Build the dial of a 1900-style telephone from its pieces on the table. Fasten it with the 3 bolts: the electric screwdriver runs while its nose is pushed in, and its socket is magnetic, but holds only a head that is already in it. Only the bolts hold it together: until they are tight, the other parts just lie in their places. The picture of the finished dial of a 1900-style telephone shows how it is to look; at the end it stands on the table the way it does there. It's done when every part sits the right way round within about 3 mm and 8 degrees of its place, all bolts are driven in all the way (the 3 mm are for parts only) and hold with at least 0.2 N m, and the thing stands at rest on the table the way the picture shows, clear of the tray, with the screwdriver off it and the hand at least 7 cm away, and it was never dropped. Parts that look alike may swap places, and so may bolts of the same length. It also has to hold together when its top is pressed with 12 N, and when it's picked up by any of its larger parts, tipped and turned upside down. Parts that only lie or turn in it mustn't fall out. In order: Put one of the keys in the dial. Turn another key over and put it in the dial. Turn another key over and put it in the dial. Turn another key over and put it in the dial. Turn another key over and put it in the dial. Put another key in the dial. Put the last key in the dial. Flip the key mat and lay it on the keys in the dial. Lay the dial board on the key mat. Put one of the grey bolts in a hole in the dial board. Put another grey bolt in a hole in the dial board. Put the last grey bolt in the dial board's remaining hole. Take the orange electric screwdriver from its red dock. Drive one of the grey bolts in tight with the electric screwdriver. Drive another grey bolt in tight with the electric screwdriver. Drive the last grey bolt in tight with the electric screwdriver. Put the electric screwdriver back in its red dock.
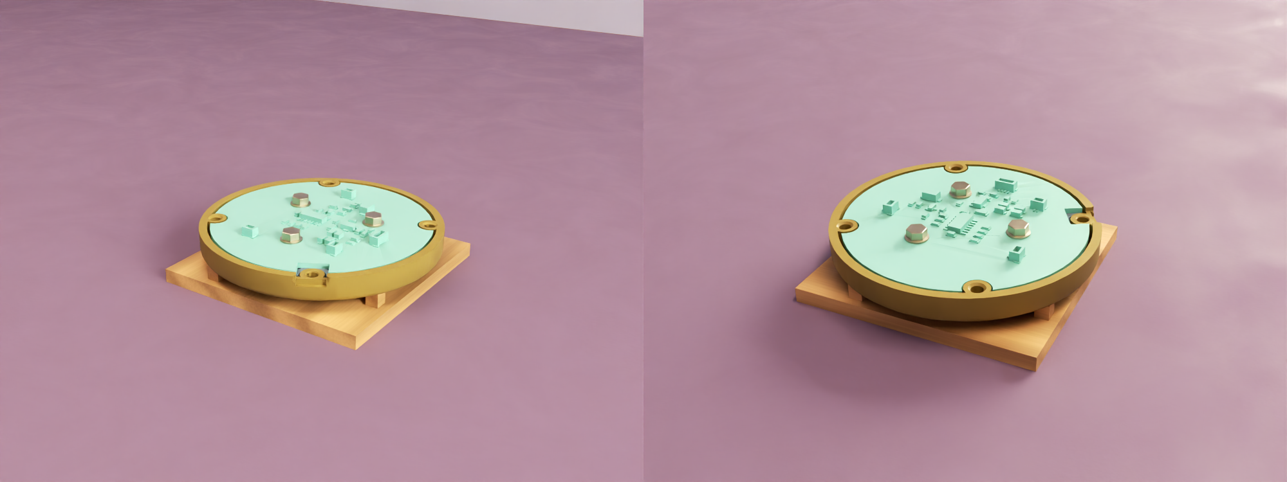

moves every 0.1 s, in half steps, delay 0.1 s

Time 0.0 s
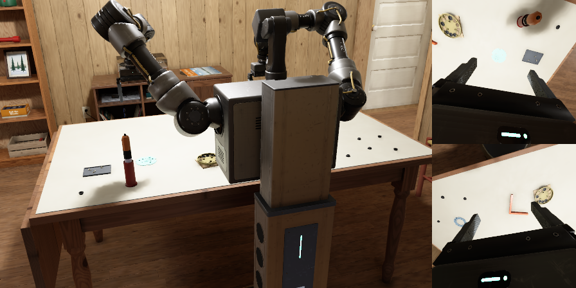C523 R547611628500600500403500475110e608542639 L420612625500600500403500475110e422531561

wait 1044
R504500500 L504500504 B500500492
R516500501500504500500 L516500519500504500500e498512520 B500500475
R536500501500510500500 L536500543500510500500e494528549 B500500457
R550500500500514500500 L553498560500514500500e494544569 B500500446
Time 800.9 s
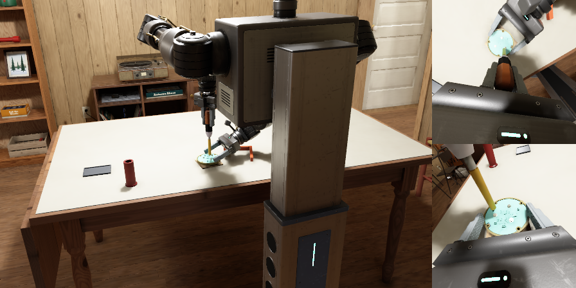C523 R488681639416538461458500591090e584608631 L490643634500600500579500438029e446544602

hold
hold
hold
hold
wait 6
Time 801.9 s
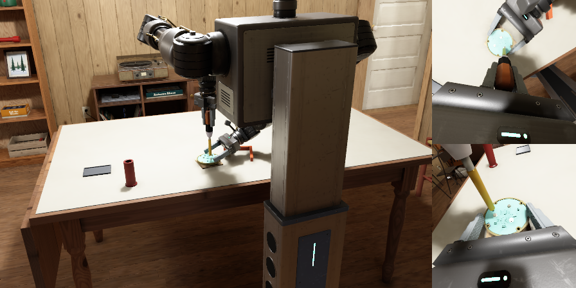C523 R488681639416538461458500591090e584608631 L490643634500600500579500438029e447544602

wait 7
L502500502
L506502505497500506500
L513506509493500511500
L519506512493500513500
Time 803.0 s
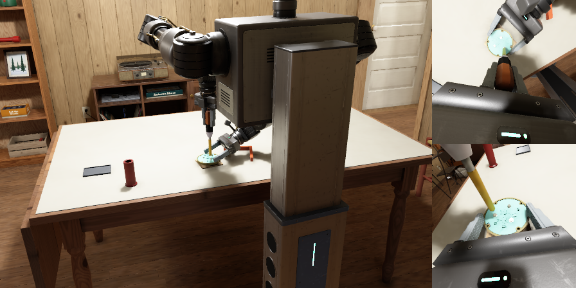C523 R488681639416538461458500591090e584608631 L490643634499600499579501438029e448544603

L519506512493500513500
L519506510493500515500
L517508511491500515500
L517508513491500515500
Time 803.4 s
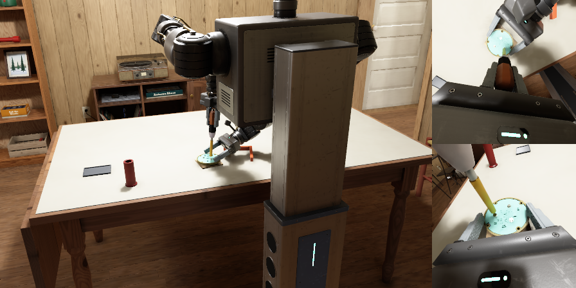C523 R488681639416538461458500591090e584608631 L494645636490599494579504438029e460545607

L517508511493500513500
L513510507
L504512502498500504500
L498510500498500502500
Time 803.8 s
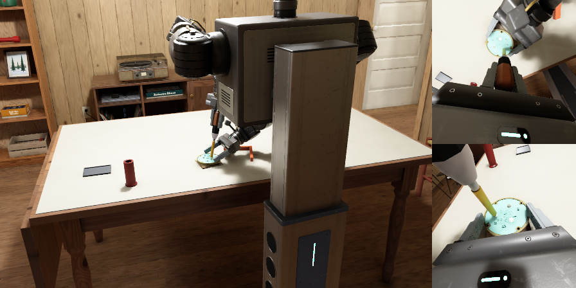C523 R488681639416538461458500591090e584608631 L497647638482598489578508438029e472548610

L496508498
L498508500
L500508500
L500508500
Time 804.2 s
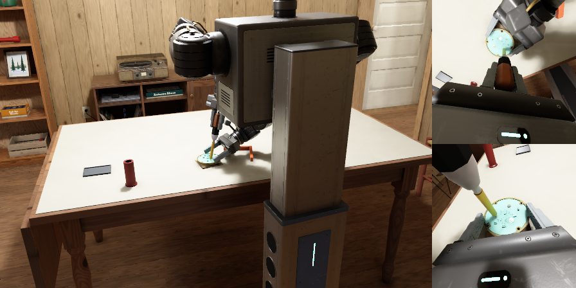C523 R488681639416538461458500591091e584608631 L497648638480597488578508438029e473549610

L500508500
L500508500
hold
hold
hold
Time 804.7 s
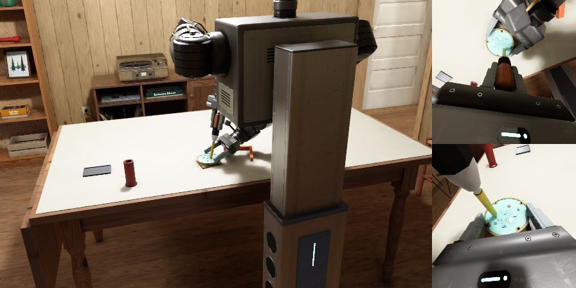C523 R488681639416538461458500591091e584608631 L497649638480597488578509438029e474549610

hold
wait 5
L496508498502500496500
L494508497503500492500
L490506495505500490500
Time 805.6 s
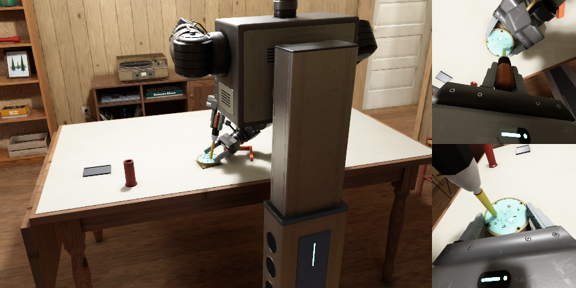C523 R489681639416538461458500591091e584608631 L497649637480597489578509438029e473549610

L490506495505500490500
L490506497505500490500
L492506497505500492500
L492506497505500492500
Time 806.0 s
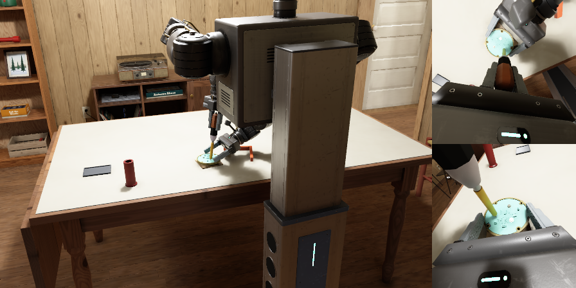C523 R488681639416538461458500591091e584608631 L495648636486599492578506438029e466548609

L492508495505500492500
L490508495505500490500
L490508495505500490500
L490506495503500492500
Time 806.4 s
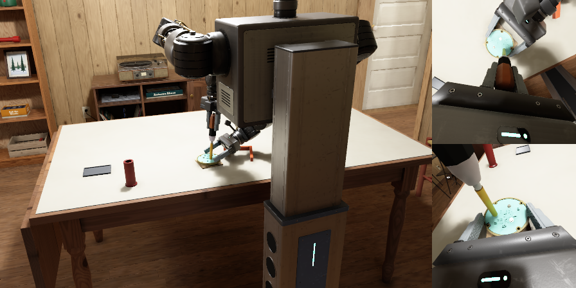C523 R488681639416538461458500591091e584608631 L493649635491599495579504438029e459548607

L490504495503500492500
L492506495503500492500
L490506495503500492500
L492506495503500492500
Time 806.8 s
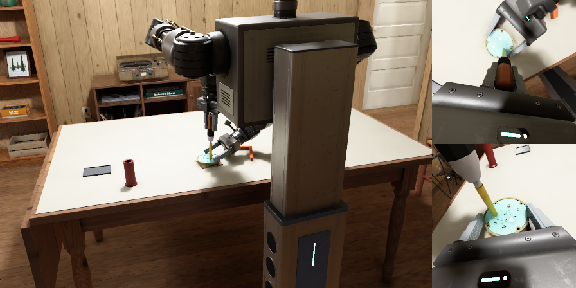C523 R488681639416538461458500591091e584608631 L491648634497600499579502438029e451548604

L492504495503500494500
L496506496502500496500
hold
L500508500
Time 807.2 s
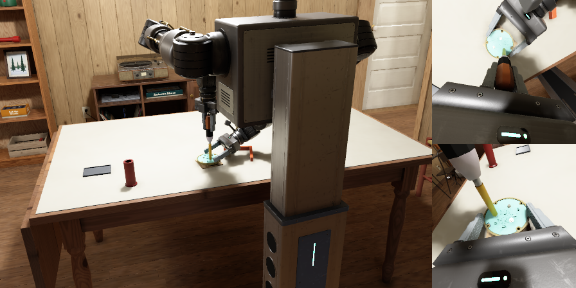C523 R488681639416538461458500591091e584608631 L490648634500600500579500438029e447548603

L500508500
hold
L498508500
hold
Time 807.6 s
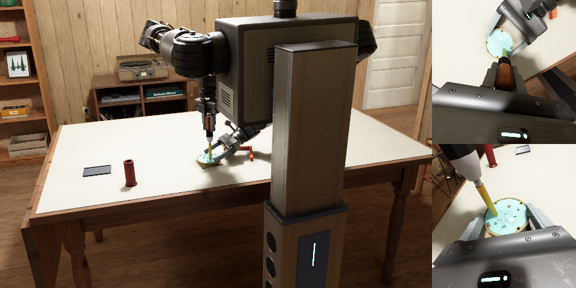C523 R488681639416538461458500591091e584608631 L490649634500600500579500438029e447548603

hold
L500508500
hold
hold
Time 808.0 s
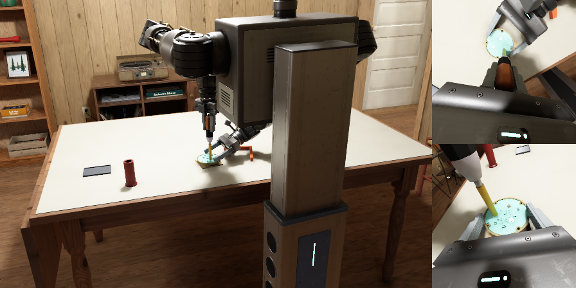C523 R488681639416538461458500591091e584608631 L490649634500600500579500438029e447548603

hold
hold
hold
hold
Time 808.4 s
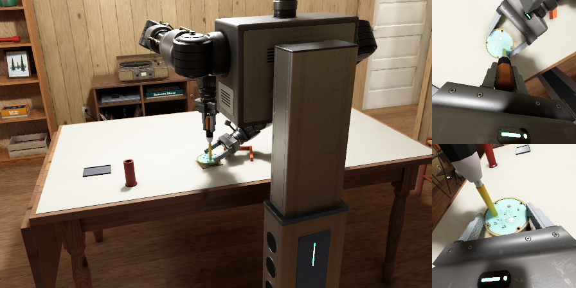C523 R488681639416538461458500591091e584608631 L490649634500600500579500438029e447549603

hold
hold
hold
hold
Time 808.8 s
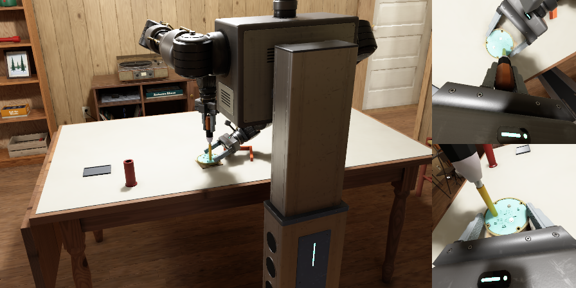C523 R488681639416538461458500591091e584608631 L490649634500600500579500438029e447549603

hold
hold
L500508498
hold
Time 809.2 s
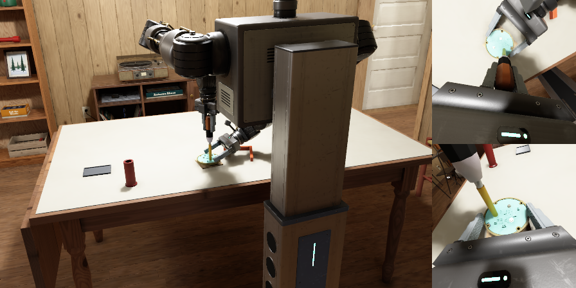C523 R488681639416538461458500591091e584608631 L490649634500600500579500438029e447549603

hold
hold
hold
hold
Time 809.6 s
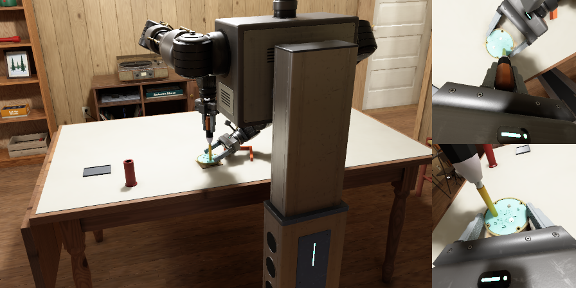C523 R488681639416538461458500591091e584608631 L490649634500600500579500439029e447549603

hold
hold
hold
hold
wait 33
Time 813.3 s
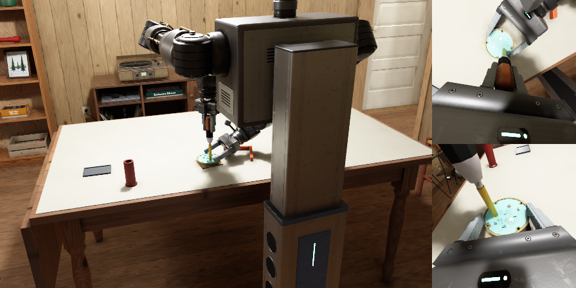C523 R488681639416538461458500591091e584608631 L490649634500600500579500438029e447549603

hold
hold
hold
hold
hold
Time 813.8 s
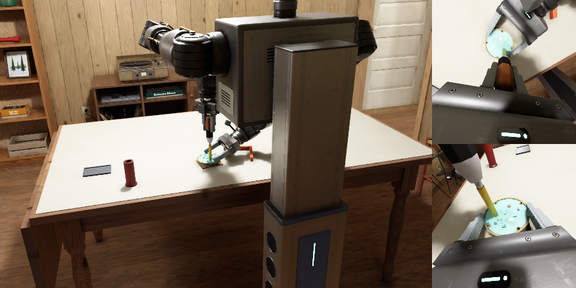C523 R488681639416538461458500591091e584608631 L490649634500600500579500438029e447549603

hold
hold
hold
hold
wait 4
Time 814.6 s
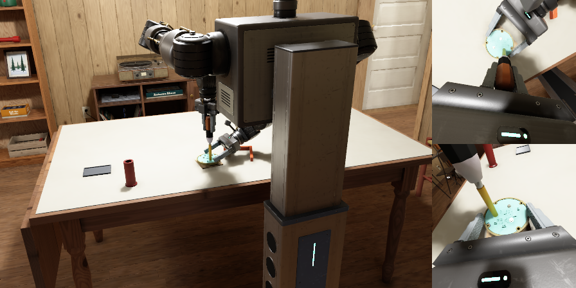C523 R488681639416538461458500591091e584608631 L490649634500600500579500438029e447549603

hold
hold
hold
hold
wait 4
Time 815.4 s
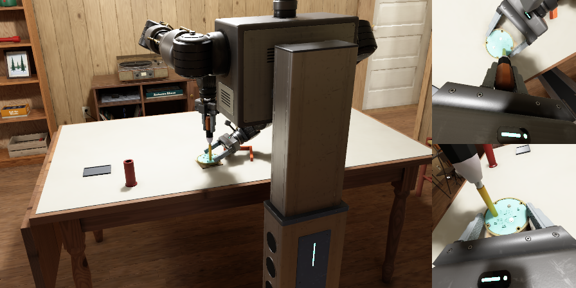C523 R488681639416538461458500591091e584608631 L490649634500600500579500438029e447549603

hold
hold
hold
hold
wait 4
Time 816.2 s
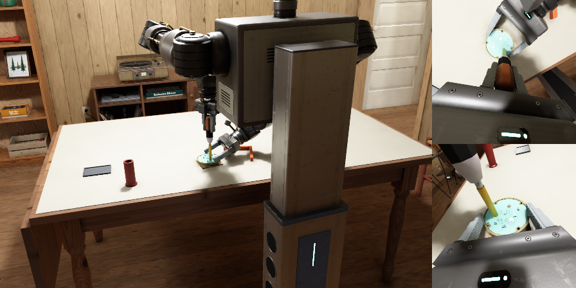C523 R488681639416538461458500591091e584608631 L490649634500600500579500438029e447549603

hold
hold
hold
hold
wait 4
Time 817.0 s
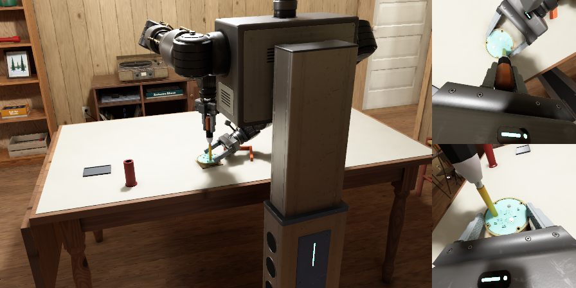C523 R488681639416538461458500591091e584608631 L490649634500600500579500438029e447549603

hold
hold
hold
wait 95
L500500500
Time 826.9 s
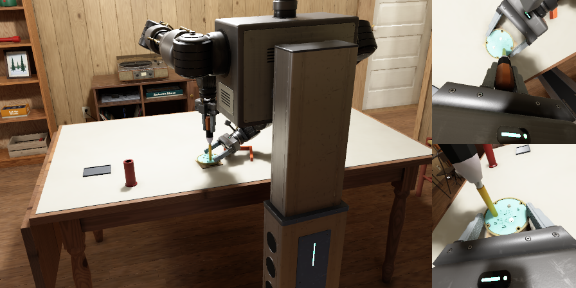C523 R488681639416538461458500591091e584608631 L490649634500600500579500438029e447549603

L500488500
L500476504
L501466514
L502466524
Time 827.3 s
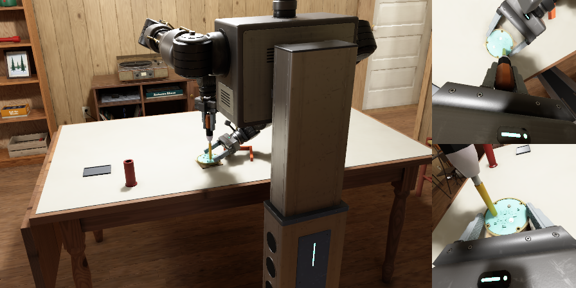C523 R488681639416538461458500591090e584608631 L490647634500600500579500438029e447547603

L505480536
L505490542
L503496538
L502496526
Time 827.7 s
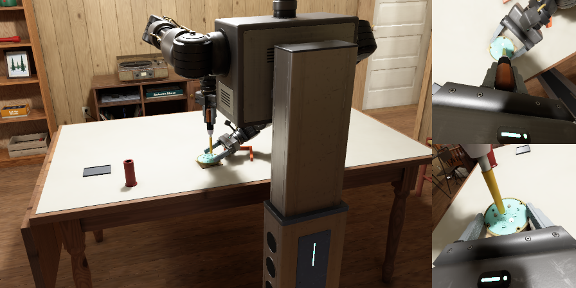C523 R488681639416538461458500591090e584608631 L491643641500600500579500438029e451545604

L501498512
hold
hold
hold
hold
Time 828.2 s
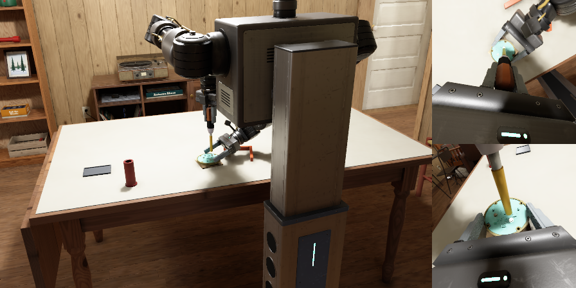C523 R488681639416538461458500591090e584608631 L491643643500600500579500438029e453545605

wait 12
L500500502
L505504508494500504500
L511508513491500509500
L516508519487500511500
L516508519487500511500
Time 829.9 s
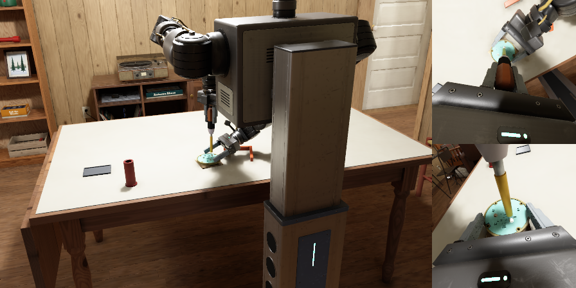C523 R488681639416538461458500591090e584608631 L492644645496600496579500438029e458546607

L514510519487500509500
L513510517489500509500
L509510511493500507500
L507512507496500504500
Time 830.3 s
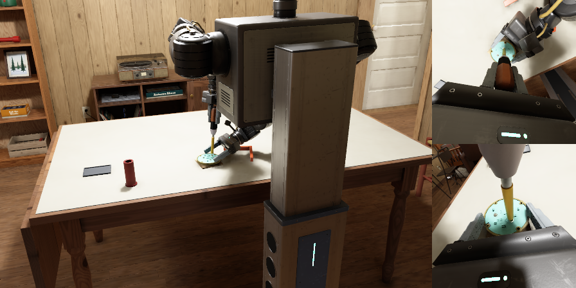C523 R488681639416538461458500591090e584608631 L495646648490599487579500438029e473549610

L500512502
L500510500
L498506498
L498508500
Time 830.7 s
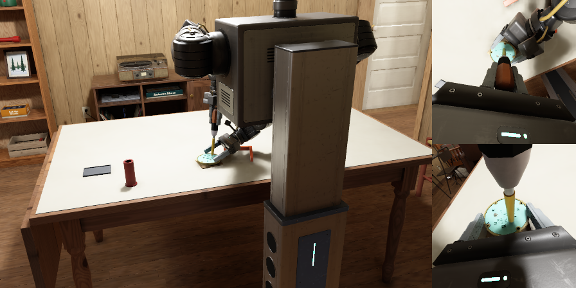C523 R488681639416538461458500591091e584608631 L496648649489598486579500438029e478551610

L498508500
L498508500
L498508498
hold
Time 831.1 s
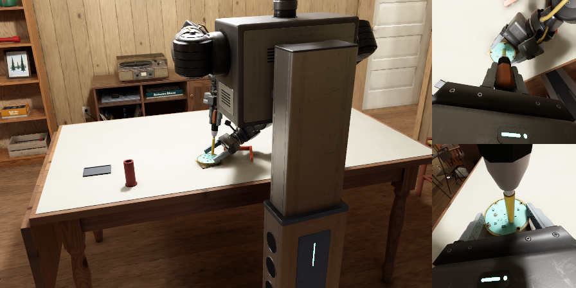C523 R488681639416538461458500591091e584608631 L496648649489598486579500438029e478551610

L496508500
hold
hold
L498508502
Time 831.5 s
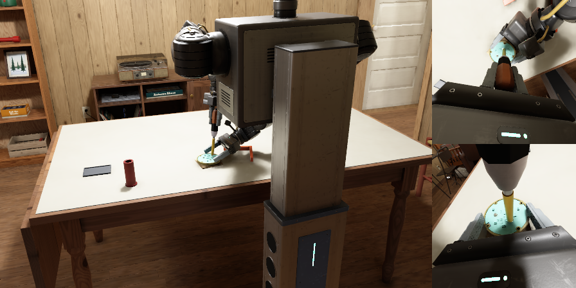C523 R488681639416538461458500591091e584608631 L495648648489598485579499439029e478552610

hold
hold
hold
hold
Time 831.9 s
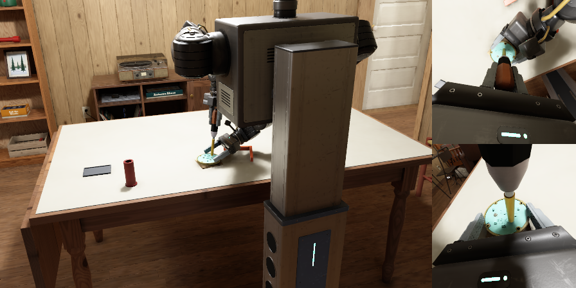C523 R488681639416538461458500591091e584608631 L495649648488598486579500438029e478552610

L496506498
L494506495504500496500
L491504491505500494500
L491504491507502493500
L491506493505500494500
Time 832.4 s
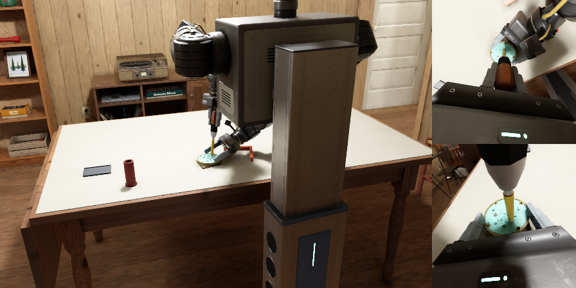C523 R489681639416538461458500591091e584608631 L495649648490599488579500438029e473551610

L493506493506500496500
L493506493508500495500
L493506493508500495500
L493506493505500494500
